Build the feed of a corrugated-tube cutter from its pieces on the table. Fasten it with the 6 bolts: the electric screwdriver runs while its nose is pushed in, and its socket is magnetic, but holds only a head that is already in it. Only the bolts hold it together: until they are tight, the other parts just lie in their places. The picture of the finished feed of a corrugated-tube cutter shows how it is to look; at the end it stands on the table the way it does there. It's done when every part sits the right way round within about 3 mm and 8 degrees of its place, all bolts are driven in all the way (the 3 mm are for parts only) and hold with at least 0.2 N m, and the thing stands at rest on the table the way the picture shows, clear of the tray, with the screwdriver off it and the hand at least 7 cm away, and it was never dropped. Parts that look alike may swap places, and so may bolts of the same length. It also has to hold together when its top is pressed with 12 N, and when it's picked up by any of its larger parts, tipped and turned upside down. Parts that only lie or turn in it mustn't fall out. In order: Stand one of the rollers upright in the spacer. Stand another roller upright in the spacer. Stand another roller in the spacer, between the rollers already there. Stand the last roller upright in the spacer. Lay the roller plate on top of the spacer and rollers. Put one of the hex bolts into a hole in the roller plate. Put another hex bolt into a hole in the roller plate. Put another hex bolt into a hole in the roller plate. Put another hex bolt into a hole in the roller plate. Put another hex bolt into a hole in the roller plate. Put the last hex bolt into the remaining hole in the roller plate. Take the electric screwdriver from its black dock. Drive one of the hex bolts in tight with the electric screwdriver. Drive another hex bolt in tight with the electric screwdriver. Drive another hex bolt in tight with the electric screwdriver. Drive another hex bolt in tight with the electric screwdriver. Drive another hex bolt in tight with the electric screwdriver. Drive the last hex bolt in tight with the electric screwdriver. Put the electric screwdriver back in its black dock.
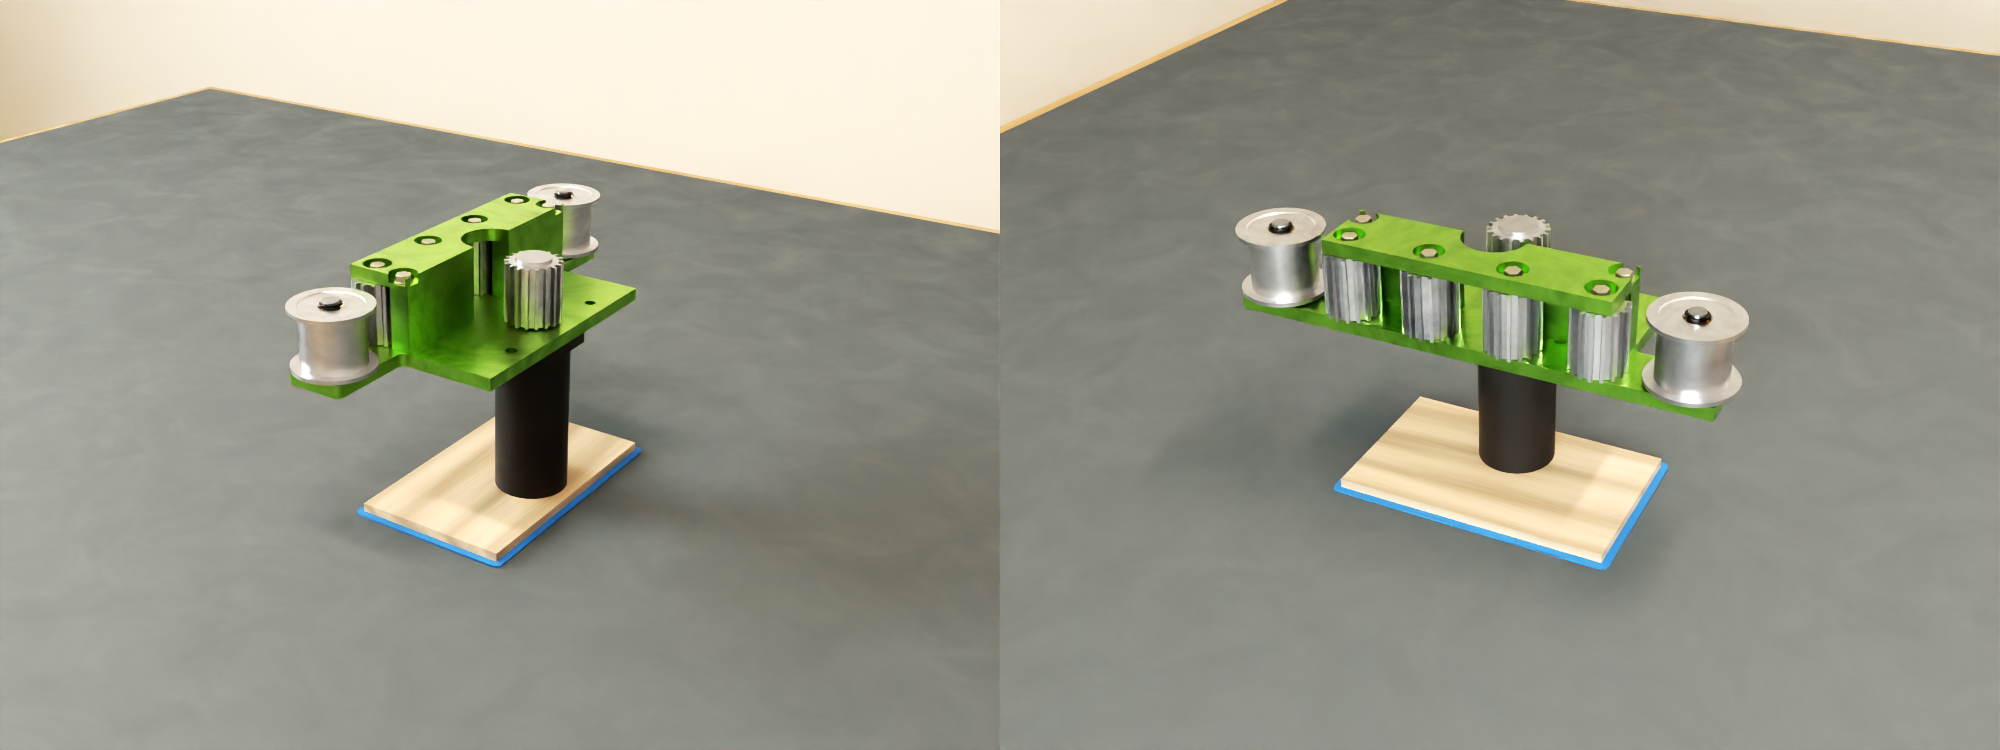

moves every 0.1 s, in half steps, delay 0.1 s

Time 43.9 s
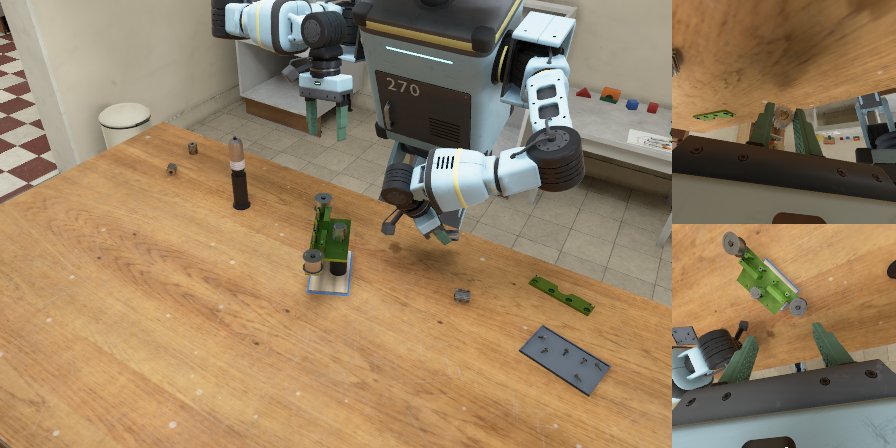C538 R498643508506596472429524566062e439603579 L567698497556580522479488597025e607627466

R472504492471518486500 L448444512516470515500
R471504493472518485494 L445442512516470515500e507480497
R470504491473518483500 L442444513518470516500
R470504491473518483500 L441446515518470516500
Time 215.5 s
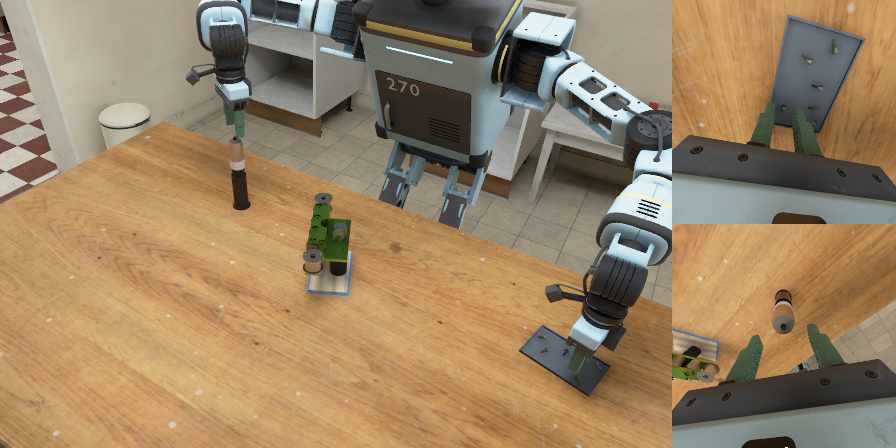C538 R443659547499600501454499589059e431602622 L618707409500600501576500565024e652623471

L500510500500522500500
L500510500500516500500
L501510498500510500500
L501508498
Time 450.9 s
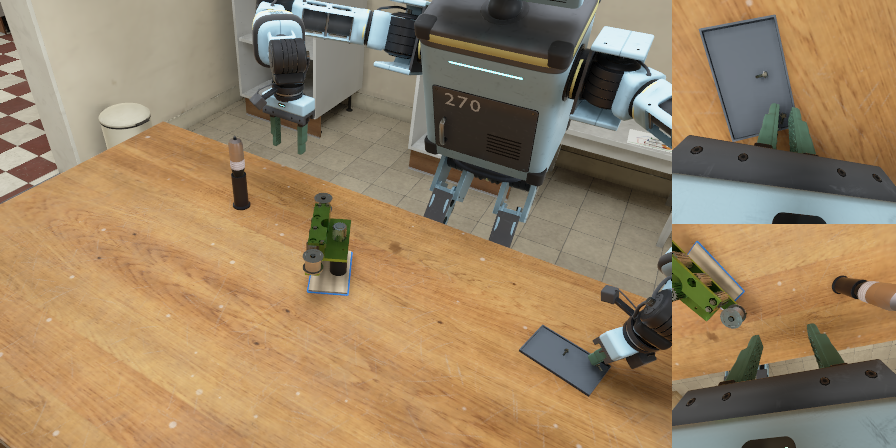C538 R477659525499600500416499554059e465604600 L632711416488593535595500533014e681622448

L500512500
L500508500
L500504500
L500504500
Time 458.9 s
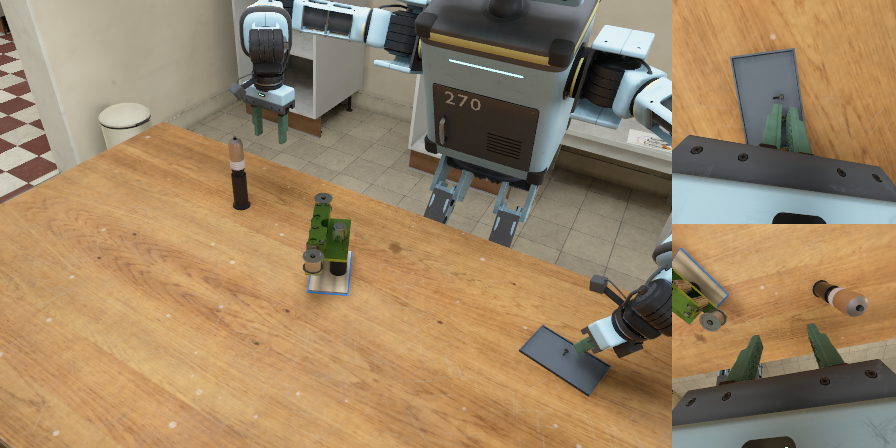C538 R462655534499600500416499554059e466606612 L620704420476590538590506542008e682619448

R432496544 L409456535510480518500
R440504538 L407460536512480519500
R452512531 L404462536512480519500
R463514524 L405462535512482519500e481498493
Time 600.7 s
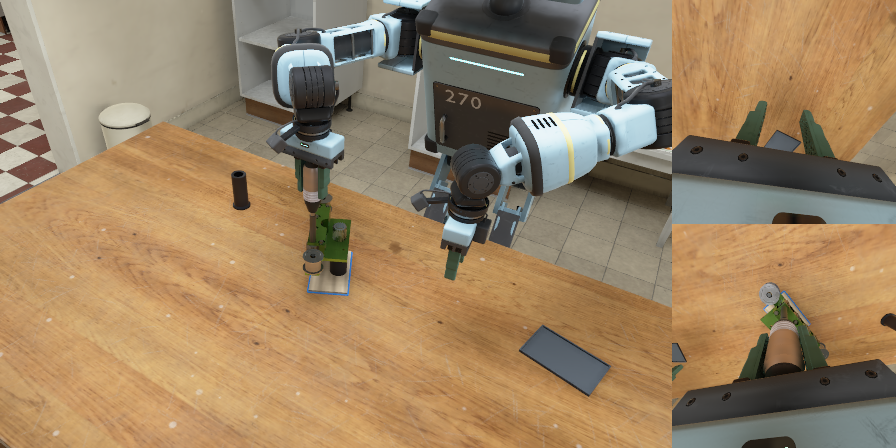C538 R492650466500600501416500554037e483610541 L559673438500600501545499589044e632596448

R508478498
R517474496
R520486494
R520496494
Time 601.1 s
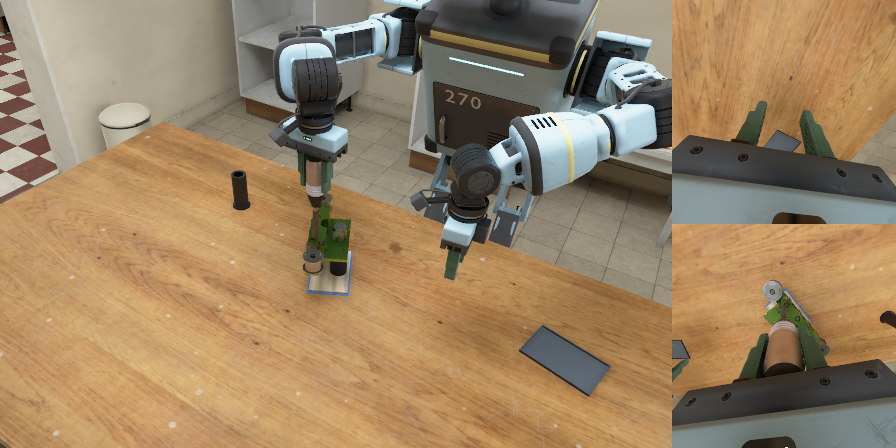C538 R494646466500600501416500554037e485608540 L559673438500600500545499589044e633596448

R513502494
R507504497
hold
hold
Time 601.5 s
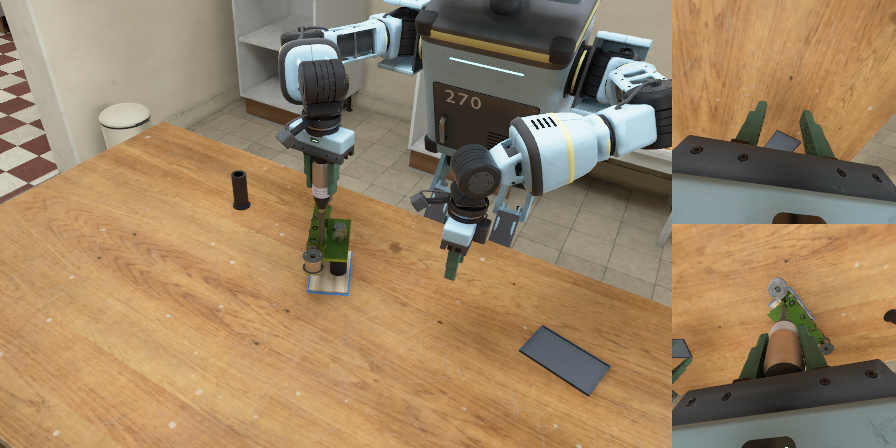C538 R496647465500600501416500554037e485608539 L559673438500600501545499589044e632596448

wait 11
R500500500
R500508500
R500516500499500502500
R502520501
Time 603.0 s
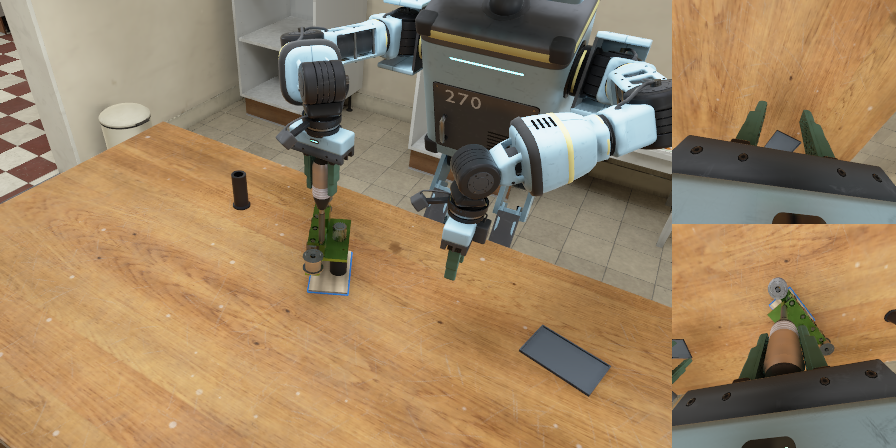C538 R496648465500600501416500554037e485609539 L559673438500600501545499589044e632596448

R502522501
hold
hold
R498514499
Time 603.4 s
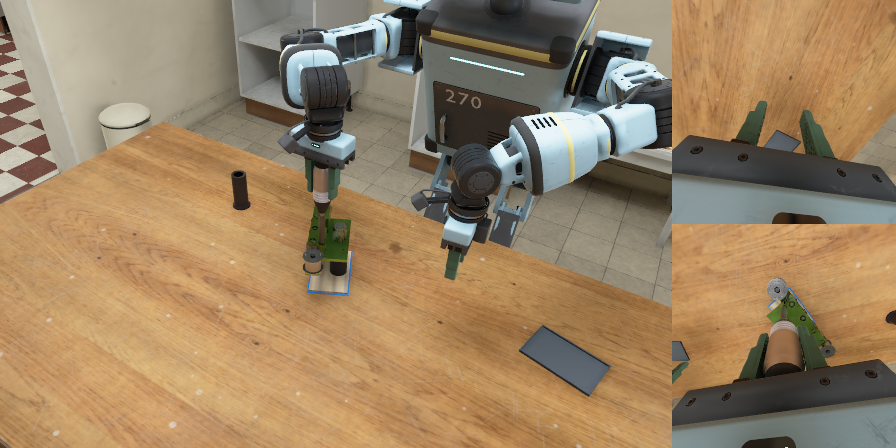C538 R497650465500600500416499554037e485610539 L559673438500600501545499589044e632596448

hold
R500512500
hold
hold
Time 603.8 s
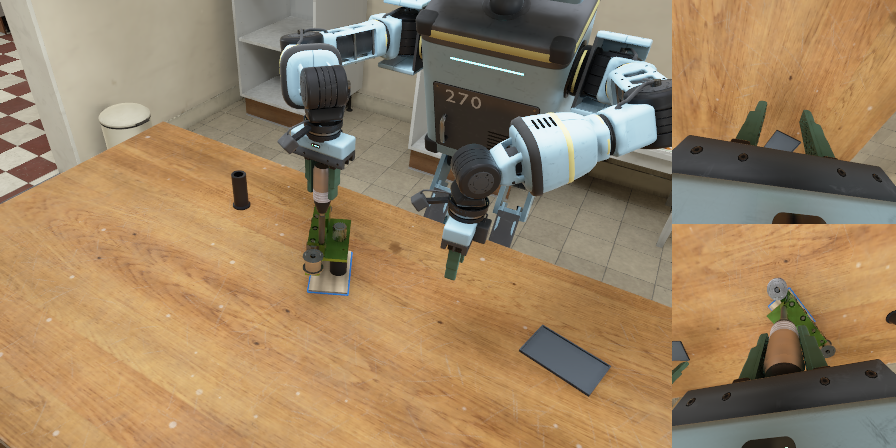C538 R497650465499600500416499554037e485610539 L559673438500600501545499589044e632596448

R498514499
hold
hold
hold
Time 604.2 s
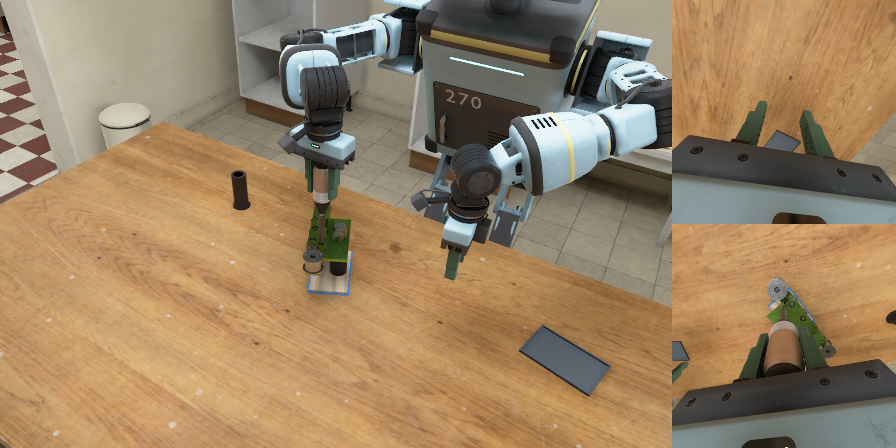C538 R497650465500600500416499554037e485610539 L559673438500600500545499589044e632596448

hold
hold
hold
hold
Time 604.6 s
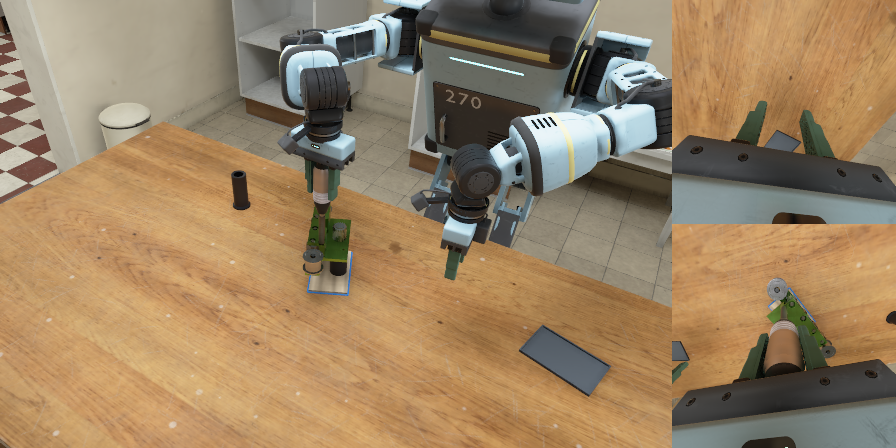C538 R497650465500600500416499554037e485610539 L559673438500600501545499589044e632596448

R500512500
R500514500
hold
hold
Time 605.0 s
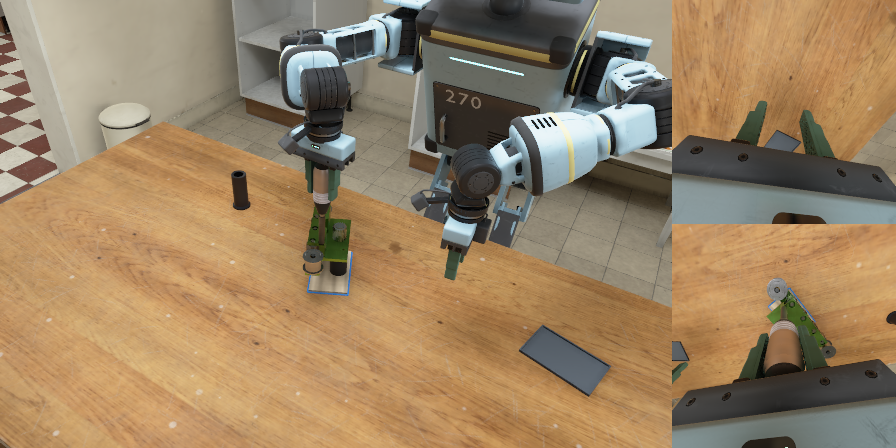C538 R497650465499600500416499554037e485610540 L559673438500600500545499589044e632596448

hold
hold
hold
hold
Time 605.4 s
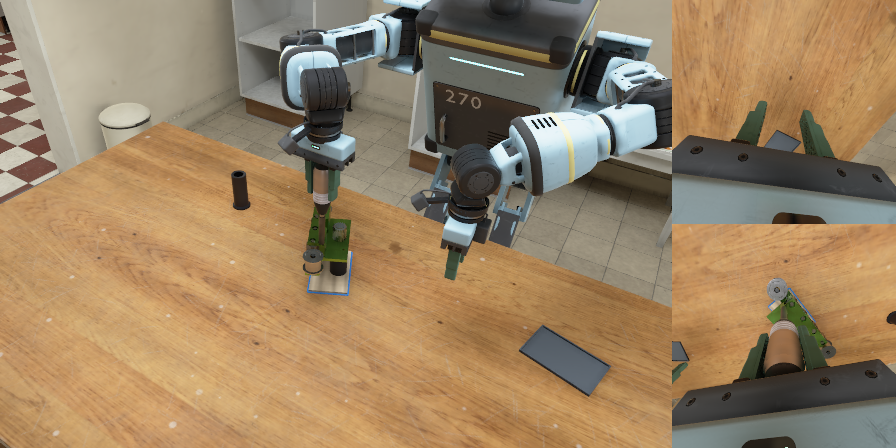C538 R497650465500600500416499554037e485610540 L559673438500600501545499589044e632596448

hold
hold
R498512499
hold
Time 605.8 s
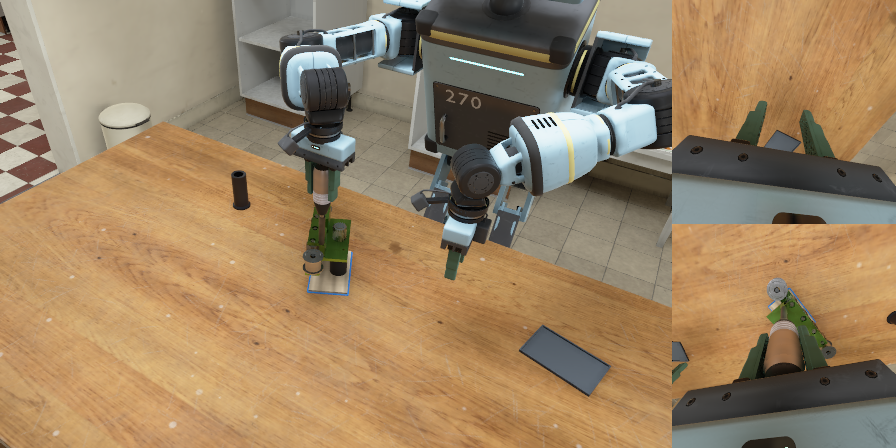C538 R497651465500600500416499554037e485610540 L559673438500600501545499589044e632596448

hold
hold
hold
hold
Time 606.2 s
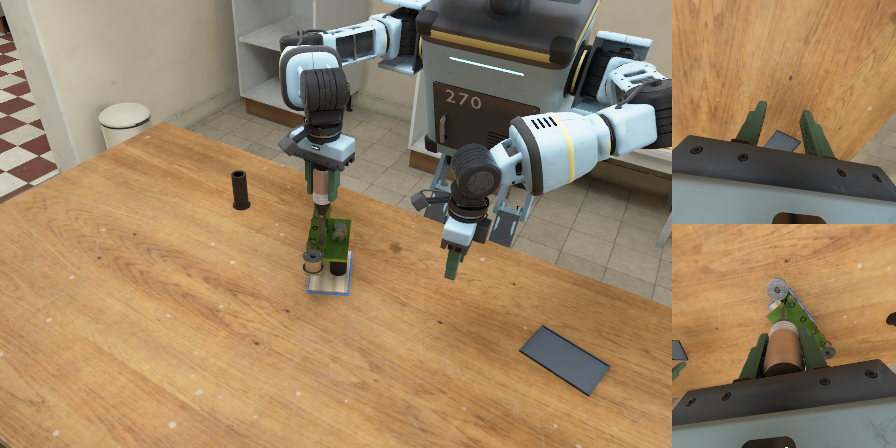C538 R497651465500600500415500553037e485610540 L559673438500600500545499589044e632596448

hold
hold
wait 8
R500508500
R498502499
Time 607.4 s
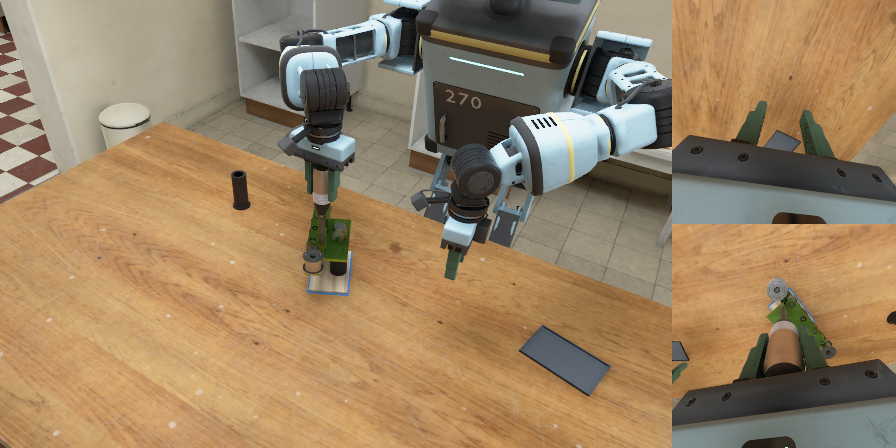C538 R497651465500600500416500554037e485610540 L559673438500600501545499589044e632596448

R498492499
R499482502
R495474511
R492470528
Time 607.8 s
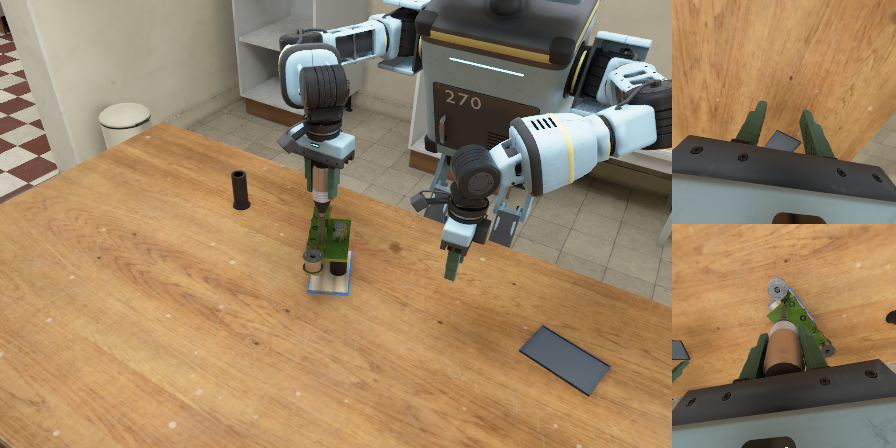C538 R496647466500600500416500554037e484608540 L559673438500600501545499589044e633596448

R492482547e470488540
R489492562
R487498565
R490502557
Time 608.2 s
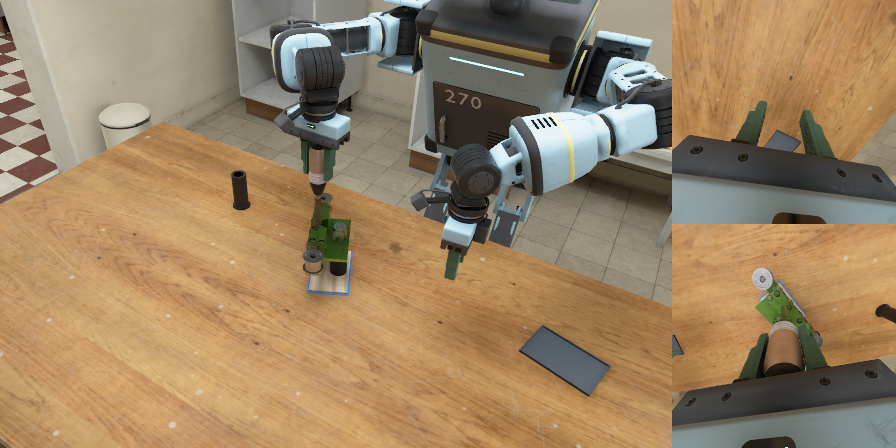C538 R494645476499600500416500554037e479607548 L559673438500600501545499589044e633596448

R492502542
R496502526
R499502513
R500500504
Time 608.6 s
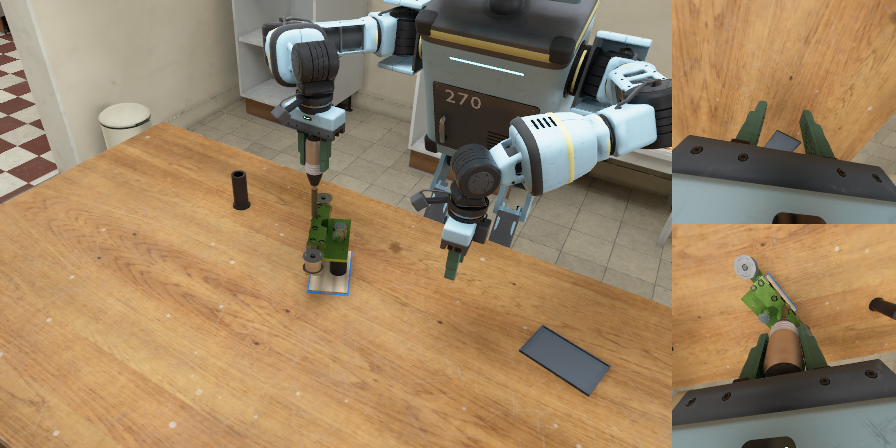C538 R492646484500600500416500554037e473609557 L559673438500600501545499589044e632596448

R499498502
hold
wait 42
R496500502
R493504503
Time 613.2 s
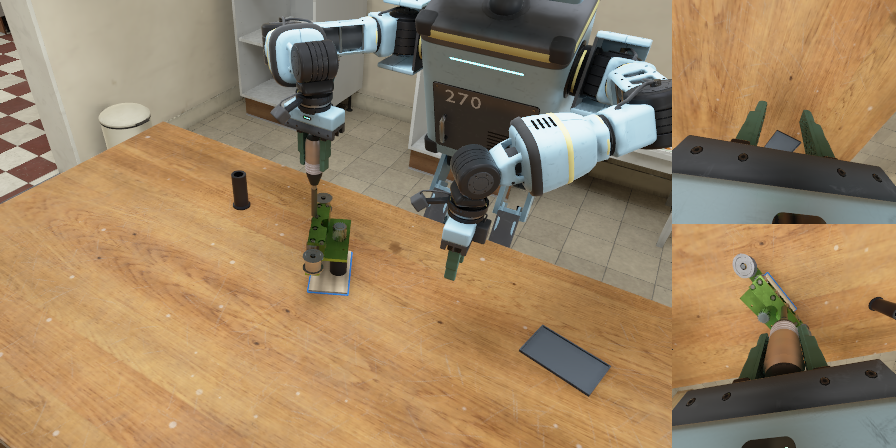C538 R492646485500600500416500554037e473609557 L559673438500600501545499589044e632596448

R492508505
R494508506501500498500
R497506505
R499504502
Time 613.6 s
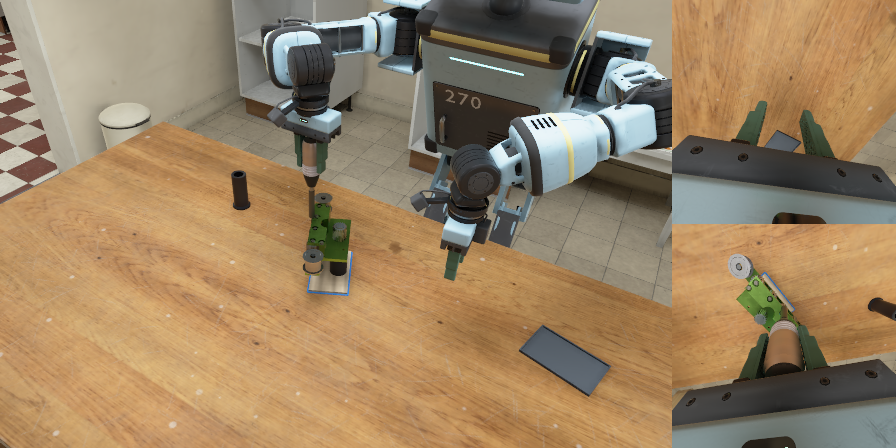C538 R491648486501600501416500554037e472610558 L559673438500600501545499589044e632596448

R502502501
R503498502
R503496502
R503496502
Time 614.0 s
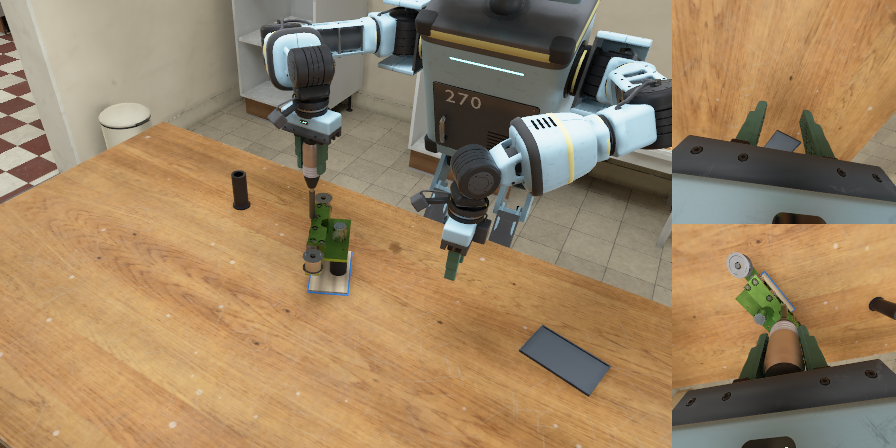C538 R491648486500600501416500554037e472610558 L559673438500600501545499589044e632596448

R504498500
hold
hold
R500496500
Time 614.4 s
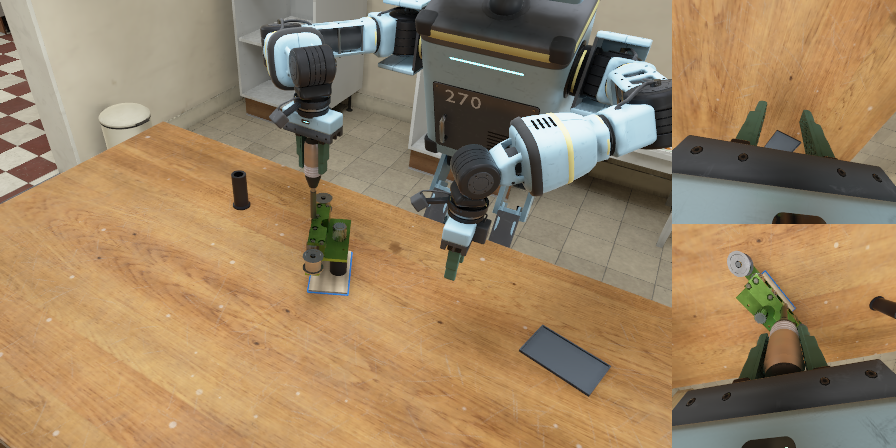C538 R492649486500600501416500554037e472610558 L559673438500600501545499589044e632596448

R498492499
R498488499
R500490500
R500492500
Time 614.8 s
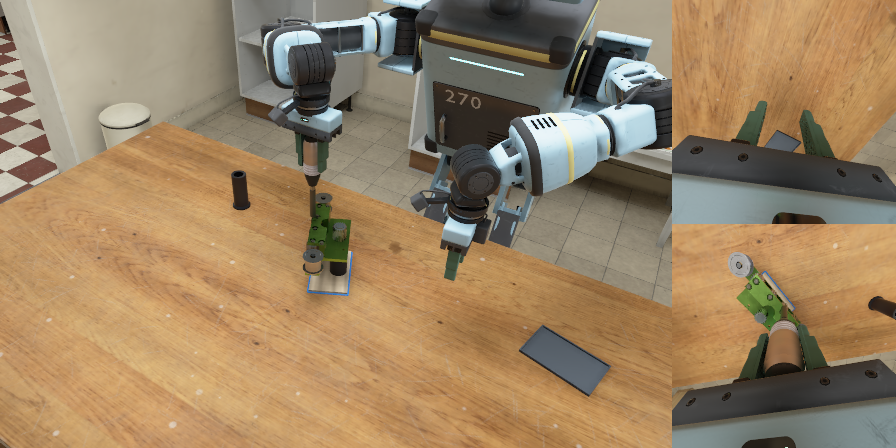C538 R491647486500600501416500554037e472610558 L559673438500600501545499589044e632596448

hold
hold
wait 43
R502498501
R505498503e500492504
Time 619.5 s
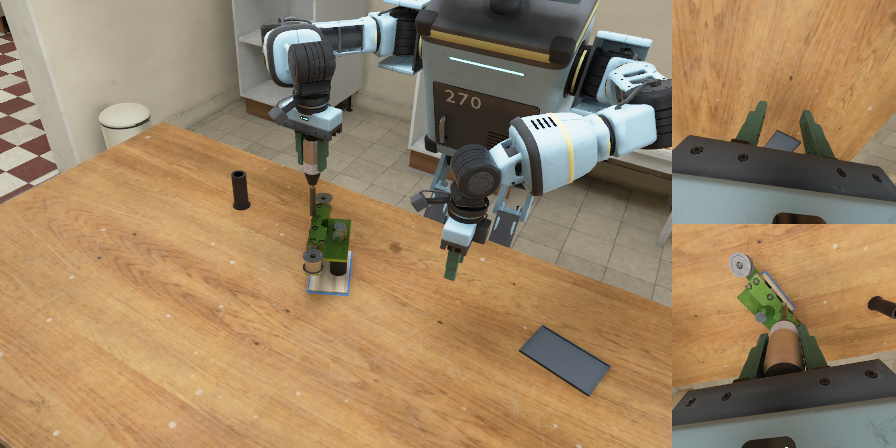C538 R491647486500600501416500554037e472609558 L559673438500600501545499589044e632596448

R507498504
R510496504
R511500505
R510498504
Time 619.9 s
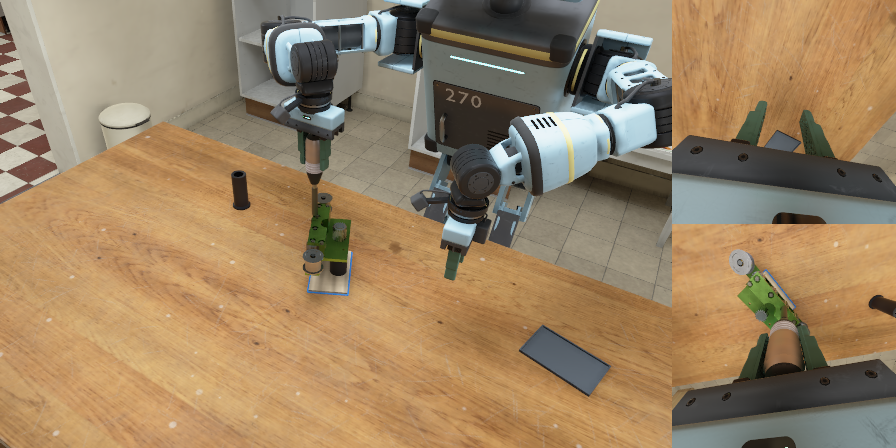C538 R493647487500600501416500554037e472608559 L559673438500600501545499589044e632596448

hold
hold
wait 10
R500500500
R499508502499500502500
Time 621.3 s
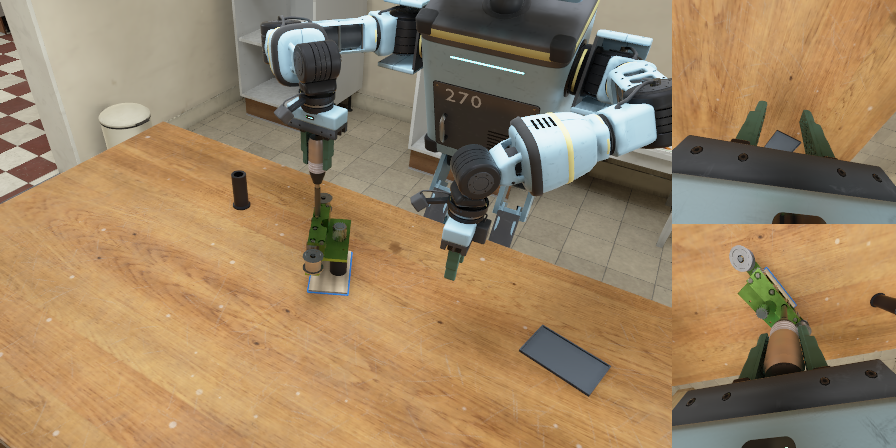C538 R494647487500600501416500554037e472609559 L559673438500600501545499589044e632596448

R501516503
R502520501
R500522500
hold
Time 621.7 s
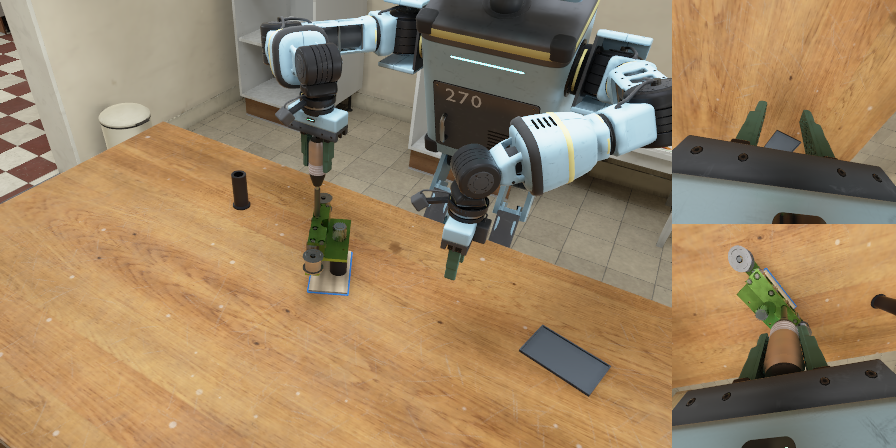C538 R494649487499600500416500554037e472610559 L559673438500600501545499589044e632596448

hold
hold
hold
R500512500
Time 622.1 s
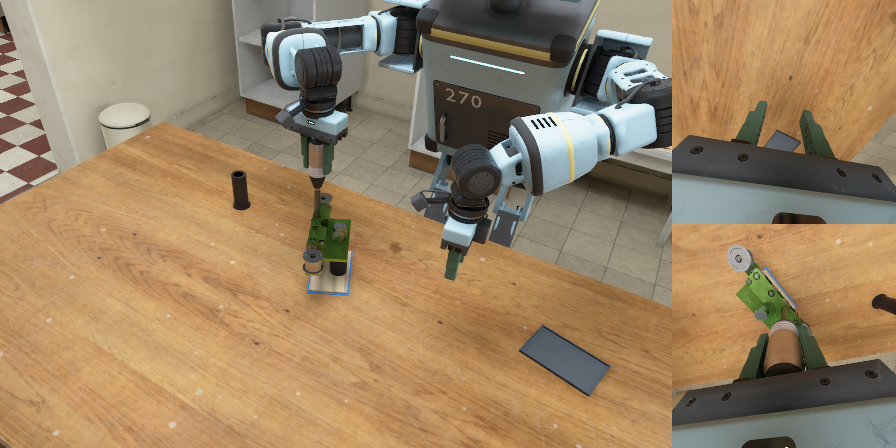C538 R494650487500600500416500554037e472610559 L559673438500600501545499589044e632596448

hold
hold
R500512500
hold
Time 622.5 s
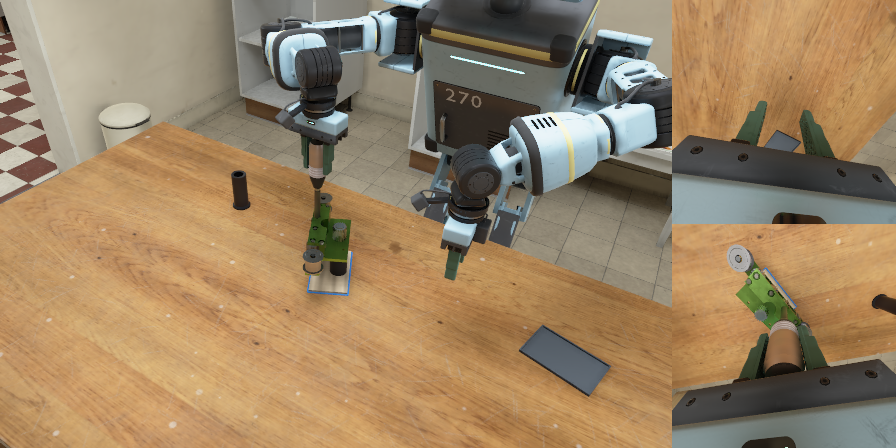C538 R494650487500600500416500554037e472610559 L559673438500600501545499589044e632596448

R500514500
hold
hold
hold
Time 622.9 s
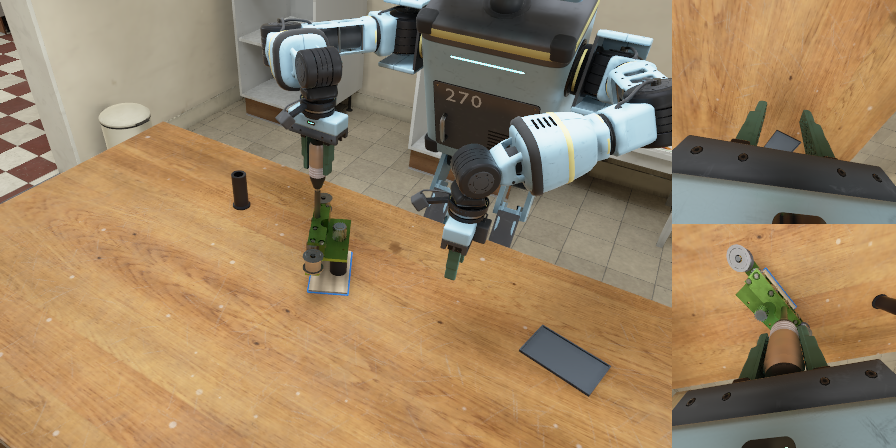C538 R494650487499600500416499554037e472610559 L559673438500600501545499589044e632596448

hold
hold
hold
R500514500
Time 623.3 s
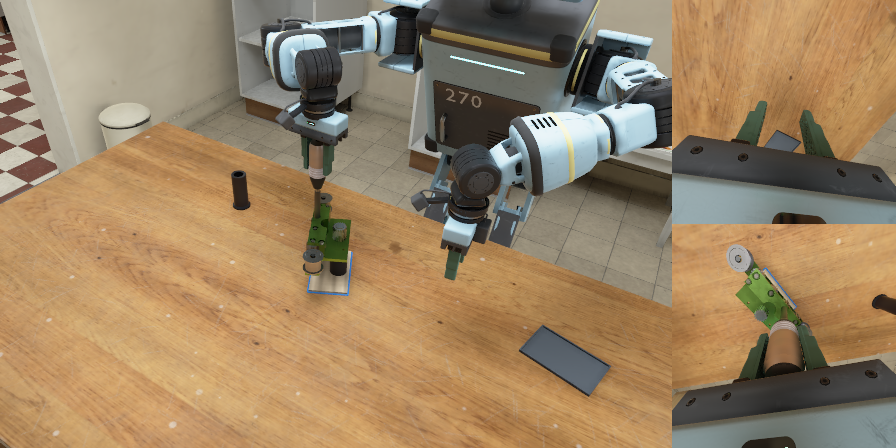C538 R494650487499600500416499554037e472610559 L559673438500600501545499589044e632596448

hold
hold
hold
hold
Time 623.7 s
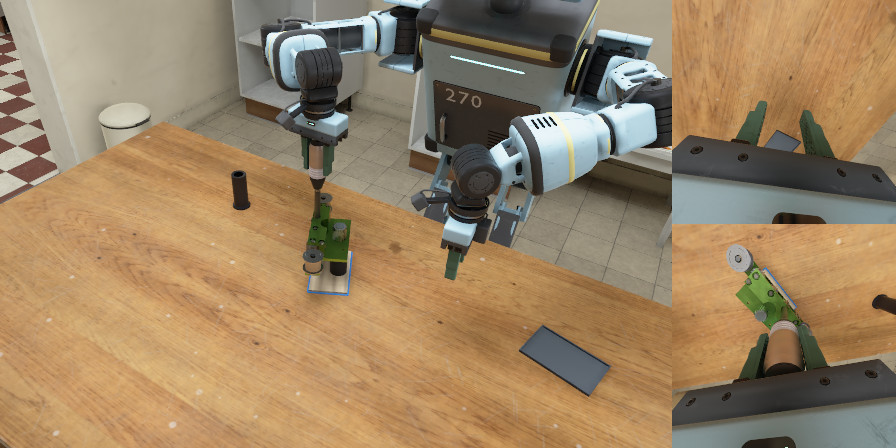C538 R494650487499600500416499554037e472610559 L559673438500600501545499589044e632596448

hold
hold
R498512499
hold
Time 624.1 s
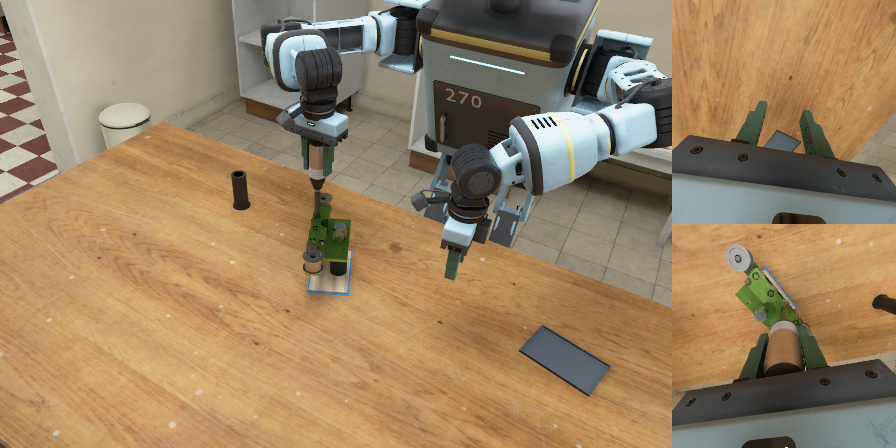C538 R494650487499600500416499554037e472611559 L559673438500600501545499589044e632596448

R500512500
R500512500
hold
hold
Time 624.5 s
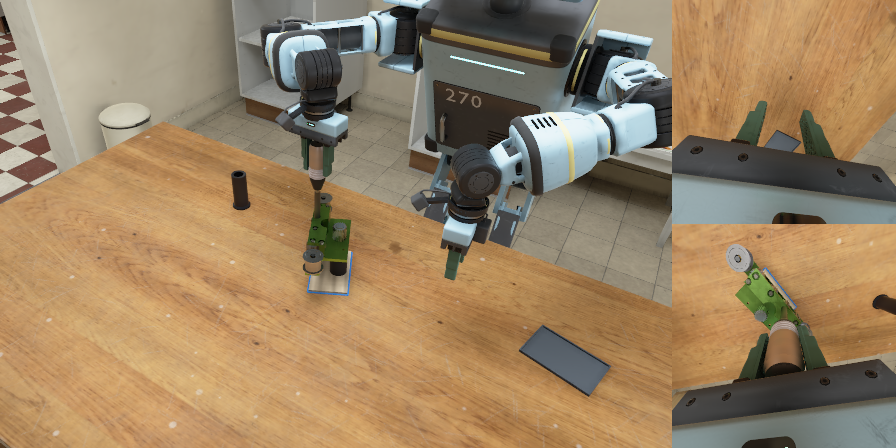C538 R494651487500600500416500553037e472611559 L559673438500600500545499589044e632596448

R500512500
hold
hold
hold
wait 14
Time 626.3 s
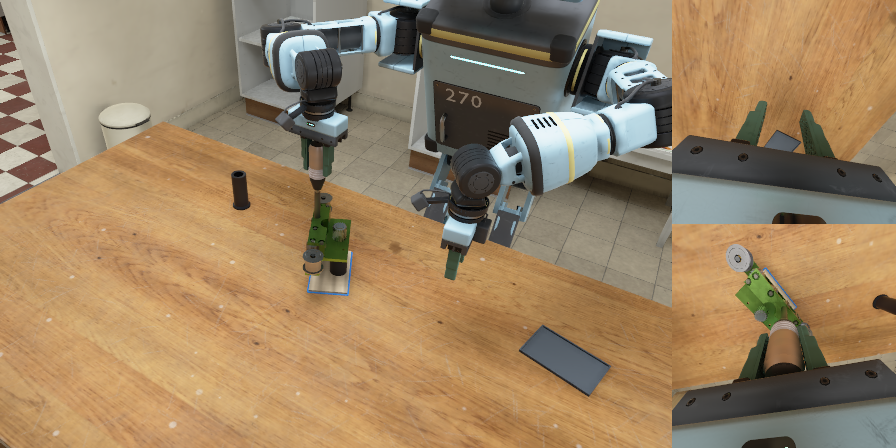C538 R494651487500600500416500554037e472611559 L559673438500600500545499589044e632596448

hold
hold
hold
hold
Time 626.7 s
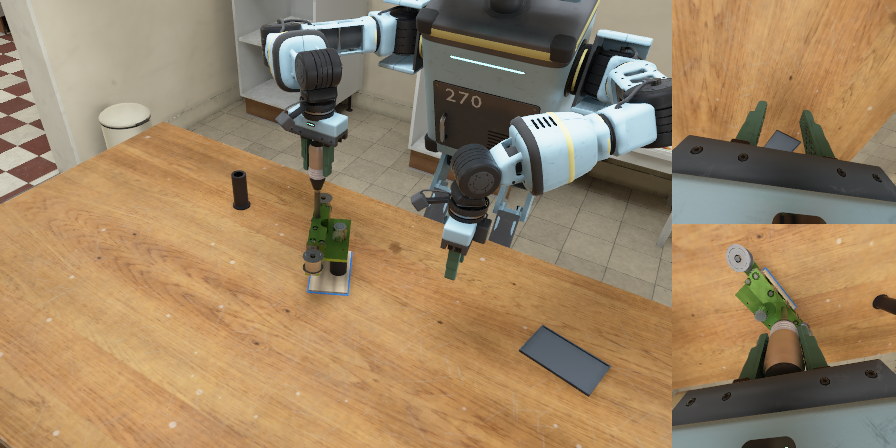C538 R494651487500600500416500554037e472611559 L559673438500600500545499589044e632596448

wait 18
R500508500
R500504500
R497494501
R495486504
R487478513500502500500
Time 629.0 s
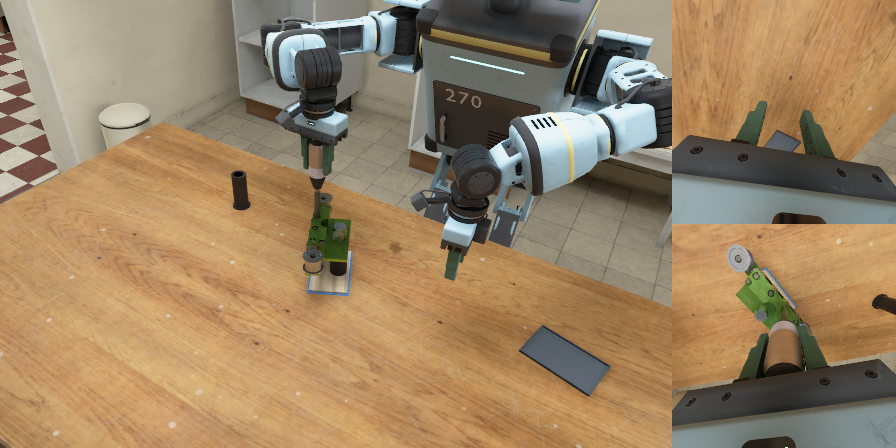C538 R494650487500600500416500554037e472610560 L559673438500600501545499589044e632596448

R481464523502504501500
R471460534501506503500e488476530
R464466541500508500500e485468547
R455470552500510500500
